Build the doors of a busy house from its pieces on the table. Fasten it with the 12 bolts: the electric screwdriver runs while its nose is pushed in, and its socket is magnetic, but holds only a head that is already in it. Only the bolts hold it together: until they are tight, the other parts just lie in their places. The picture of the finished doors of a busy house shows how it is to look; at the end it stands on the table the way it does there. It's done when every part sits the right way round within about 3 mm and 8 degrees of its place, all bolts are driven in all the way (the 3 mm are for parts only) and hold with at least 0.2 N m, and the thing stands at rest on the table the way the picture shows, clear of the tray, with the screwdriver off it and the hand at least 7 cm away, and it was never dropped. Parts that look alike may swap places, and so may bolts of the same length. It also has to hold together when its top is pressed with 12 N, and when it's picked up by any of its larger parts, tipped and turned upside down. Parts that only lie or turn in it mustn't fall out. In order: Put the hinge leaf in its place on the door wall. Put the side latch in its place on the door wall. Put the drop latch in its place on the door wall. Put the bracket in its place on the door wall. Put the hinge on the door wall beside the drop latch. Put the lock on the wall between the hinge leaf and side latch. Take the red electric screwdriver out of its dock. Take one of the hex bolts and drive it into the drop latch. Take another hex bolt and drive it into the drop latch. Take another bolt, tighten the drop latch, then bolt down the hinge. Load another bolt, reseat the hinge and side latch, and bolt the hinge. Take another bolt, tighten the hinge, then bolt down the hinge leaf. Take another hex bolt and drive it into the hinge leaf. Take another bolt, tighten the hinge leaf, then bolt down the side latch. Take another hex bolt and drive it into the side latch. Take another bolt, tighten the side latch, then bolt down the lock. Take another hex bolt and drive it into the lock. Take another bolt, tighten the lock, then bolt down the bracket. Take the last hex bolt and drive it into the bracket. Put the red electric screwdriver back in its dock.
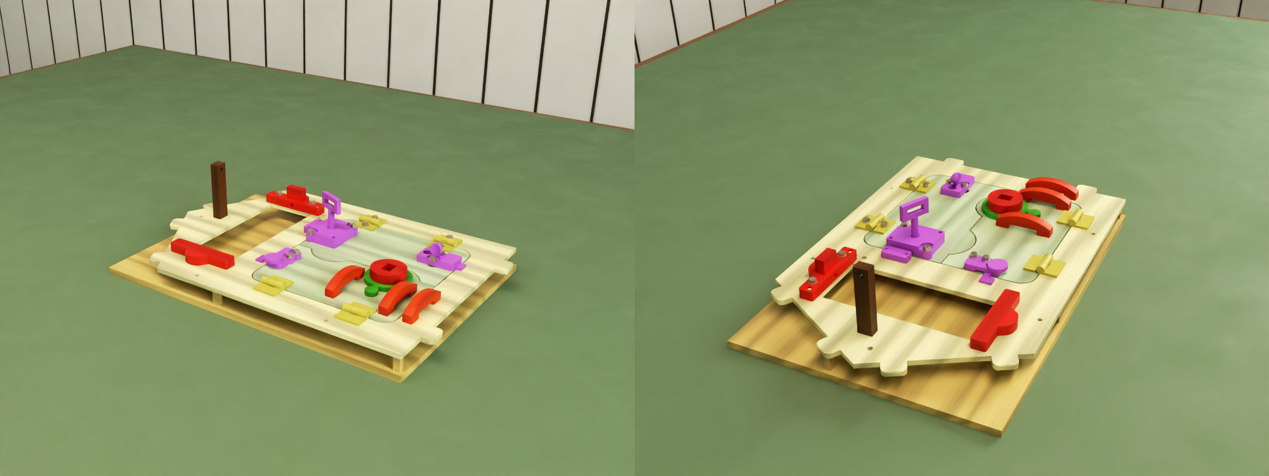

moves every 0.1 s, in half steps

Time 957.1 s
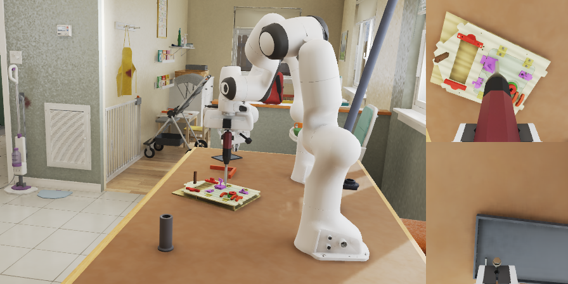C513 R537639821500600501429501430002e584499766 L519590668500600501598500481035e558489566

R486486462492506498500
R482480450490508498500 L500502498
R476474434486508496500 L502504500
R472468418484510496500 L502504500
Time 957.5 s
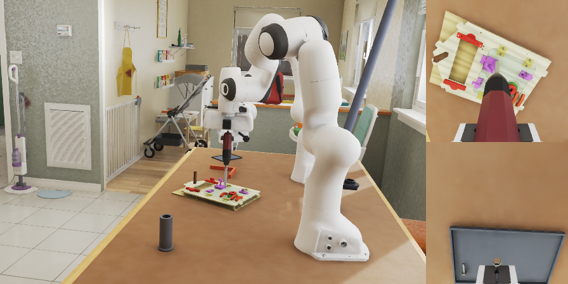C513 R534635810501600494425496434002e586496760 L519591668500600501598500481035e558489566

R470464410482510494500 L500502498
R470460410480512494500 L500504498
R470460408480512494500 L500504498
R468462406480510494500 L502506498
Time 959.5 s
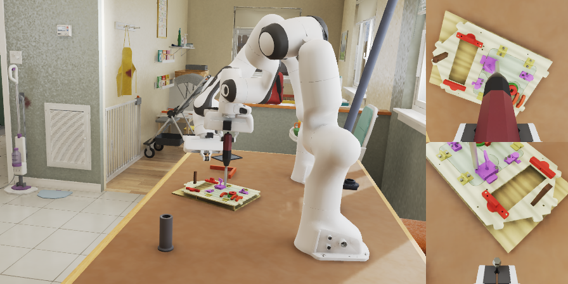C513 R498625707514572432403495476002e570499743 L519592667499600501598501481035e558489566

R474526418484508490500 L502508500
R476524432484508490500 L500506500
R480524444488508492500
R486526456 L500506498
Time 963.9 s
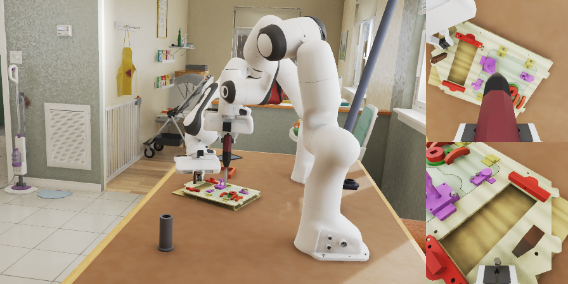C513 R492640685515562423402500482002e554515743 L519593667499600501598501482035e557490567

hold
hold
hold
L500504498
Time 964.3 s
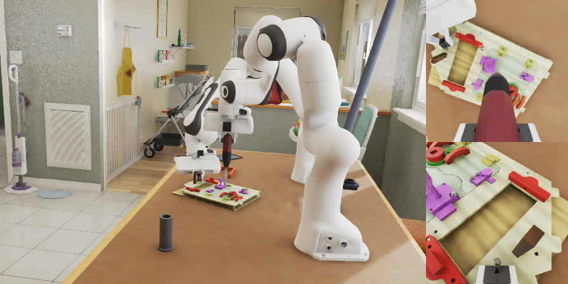C513 R492640685515562423402500482002e554515743 L519593667499600501598501482035e557490567

L500500498
L500496498
L500494500
L502490500
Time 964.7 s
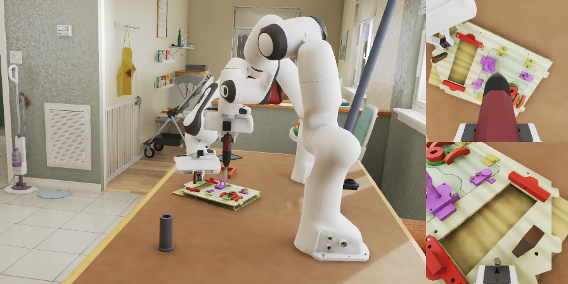C513 R492640685515562423402500482002e554515743 L519593667500600501598501482035e557489567

L502482500
L502472500
L498460502
L492456500
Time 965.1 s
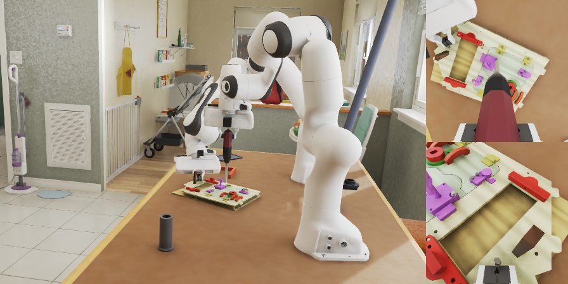C513 R492640685515562423402500482002e554515743 L519587667500600501598500481035e562488566

L472466492
L456484484
L456500484
L468512488
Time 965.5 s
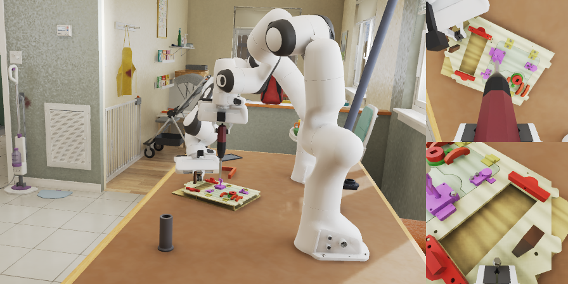C513 R492640685515562423402500482002e554515743 L512583665500600500598500481035e562488565

L484522494
L496526500
L500526502
L498520502
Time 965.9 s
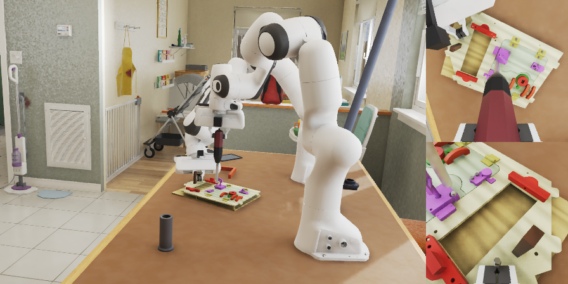C513 R492640685515562423402500482002e554515743 L509589664500600500598500482035e556489565

L498512502
L500508500
L500504500
L500504498
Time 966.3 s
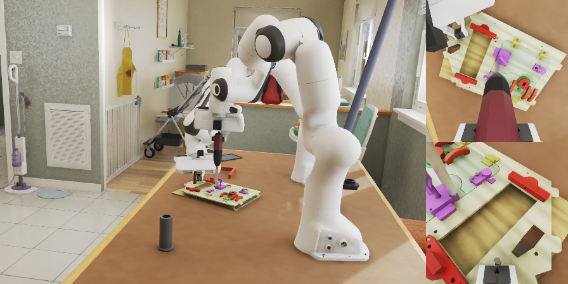C513 R492640685515562423402500482002e554515743 L509591664500600501598500481035e554490565

L500504500
L500506498
L500506498
L500506496
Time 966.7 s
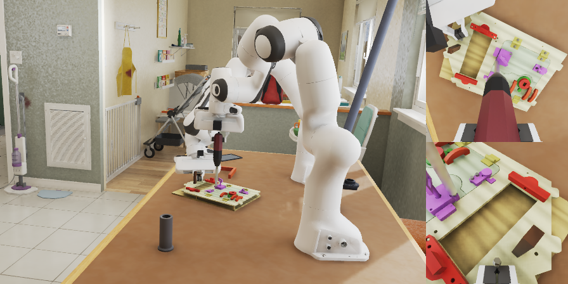C513 R492640685515562423402500482002e554515743 L509592664500600501598501481035e554490565

L500508496
hold
L500506500
hold
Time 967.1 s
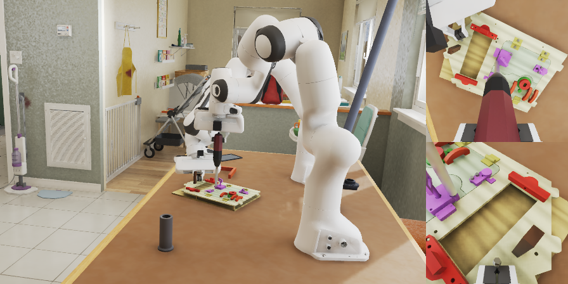C513 R492640685515562423402500482002e554515743 L509592664499600501598501481035e554490565

L498506496
L500504498
hold
L504504500
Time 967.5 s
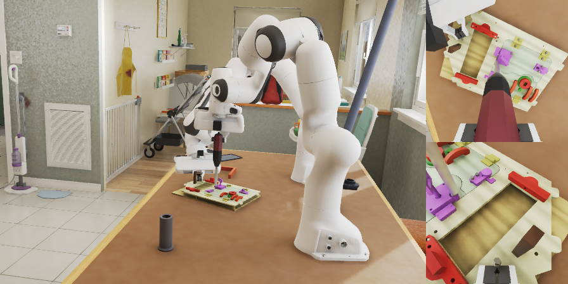C513 R491640685515562423402500482002e554515743 L509592664499600501598501481035e555490565

L500504500
L500506500
hold
L500506496
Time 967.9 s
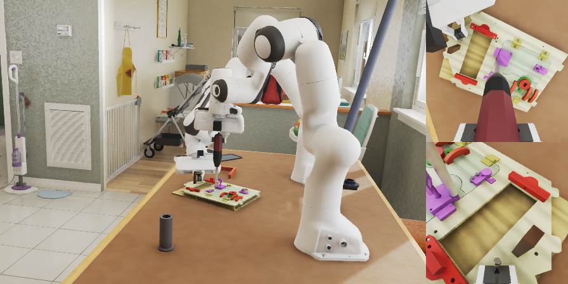C513 R491640685515562423402500482002e554515743 L509592664499600501598501481035e554490565

hold
hold
hold
L500506498
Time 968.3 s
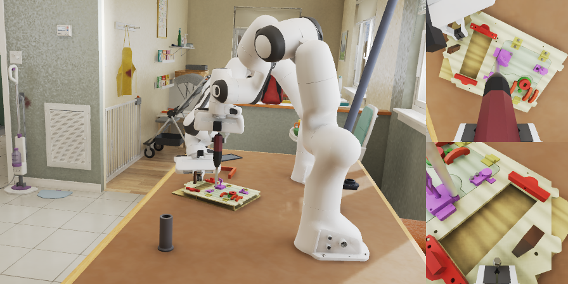C513 R491640685515562423402500482002e554515743 L509592664499600501598501481035e554490565

hold
L500504498
hold
hold
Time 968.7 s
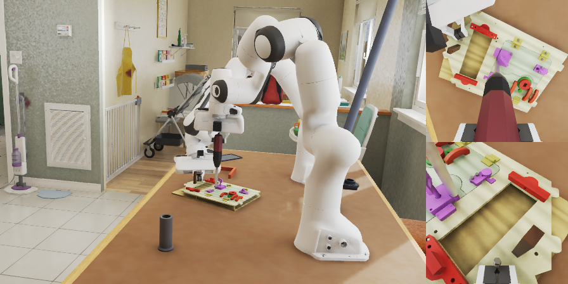C513 R491640685515562423402500482002e554515743 L509593664499600501598501481035e554490565

hold
hold
hold
L502506498
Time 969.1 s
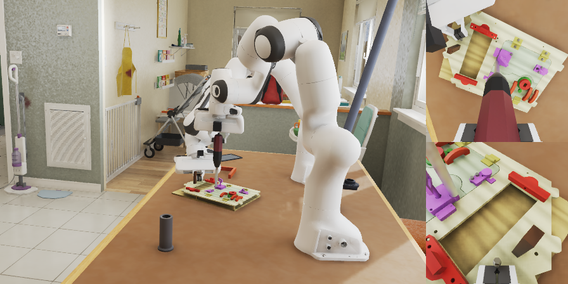C513 R491640685515562423402500482002e554515743 L509593664499600501598501481035e554490565

L500506498
hold
hold
L500504498
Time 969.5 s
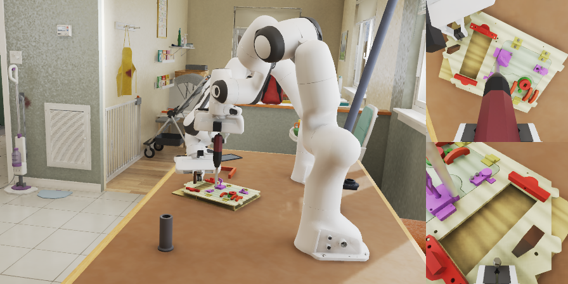C513 R491640685515562423402500482002e554515743 L509593664499600501598501481035e554491565

hold
hold
L500506498
hold
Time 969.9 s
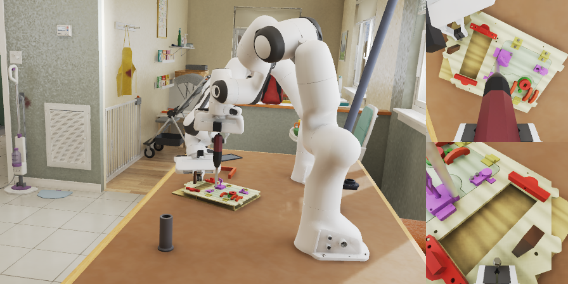C513 R491640685515562423402500482002e554515743 L509593664499600501598501481035e554491565

L502506498
hold
hold
hold
